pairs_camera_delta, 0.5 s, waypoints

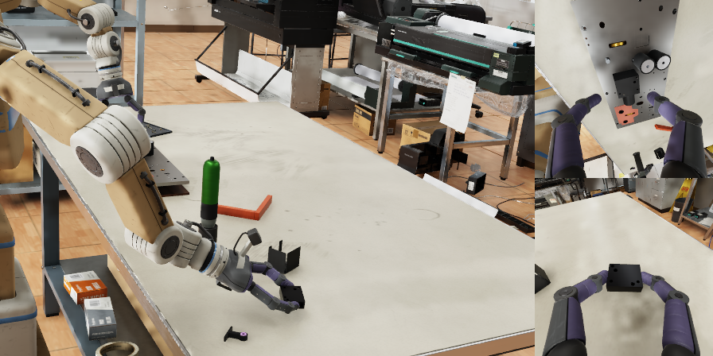R 41 215 1408, 83 43 35, 12 48 -87, 40, tips 0 -28 145, 0 29 146. L -381 -117 2032, 18 97 19, 94 -22 25, 68, tips 0 43 146, 0 -42 147. Base. Camera 1457, 8 -94 -33

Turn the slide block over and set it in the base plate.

R: position x=-23 y=-16 z=+10 rotation rx=+26.0 ry=+6.2 rz=+27.5 grip=-15 thumb thumb_x=+0 thumb_y=+25 thumb_z=-10 index index_x=+0 index_y=-38 index_z=-16 | L: position x=+0 y=+0 z=+0 rotation rx=-0.1 ry=+0.0 rz=-0.1 grip=+1 thumb thumb_x=+0 thumb_y=+0 thumb_z=+0 index index_x=+0 index_y=+0 index_z=+0
